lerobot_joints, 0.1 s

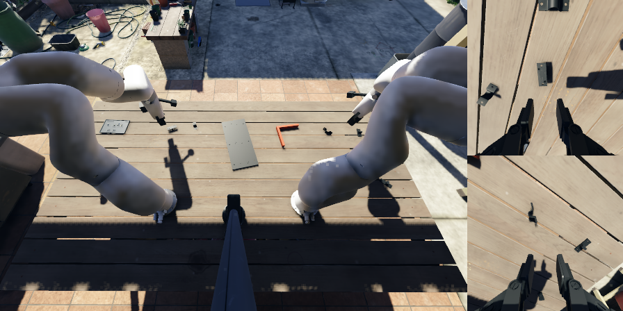R joints 13 6 -49 125 6 52 -72, 434 -596 153, -1 0 -100, 54 -84 -1, 34. L joints 33 1 -40 138 1 42 -78, 470 383 107, -1 0 -100, -94 -33 1, 34. Camera -97 0 788, 46 0 -89, 0 -100 0
{"right_j1.pos": 13.2, "right_j2.pos": 5.9, "right_j3.pos": -49.4, "right_j4.pos": 125.3, "right_j5.pos": 5.6, "right_j6.pos": 51.5, "right_j7.pos": -72.2, "right_grip.pos": 39, "left_j1.pos": 32.9, "left_j2.pos": 0.6, "left_j3.pos": -40.2, "left_j4.pos": 138.2, "left_j5.pos": 0.6, "left_j6.pos": 41.9, "left_j7.pos": -78.4, "left_grip.pos": 39}

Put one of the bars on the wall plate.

{"right_j1.pos": 10.1, "right_j2.pos": 16.3, "right_j3.pos": -51.4, "right_j4.pos": 119.7, "right_j5.pos": 16.2, "right_j6.pos": 51.0, "right_j7.pos": -69.1, "right_grip.pos": 39, "left_j1.pos": 32.2, "left_j2.pos": 4.2, "left_j3.pos": -40.2, "left_j4.pos": 138.7, "left_j5.pos": 4.5, "left_j6.pos": 38.3, "left_j7.pos": -79.6, "left_grip.pos": 39}
